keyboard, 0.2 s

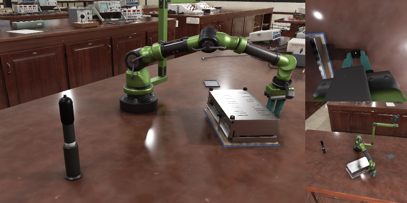R 503 464 1105, -3 98 17, 99 0 17, 27. Camera 479, 0 35 94, 100 0 0

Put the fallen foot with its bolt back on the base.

> x3
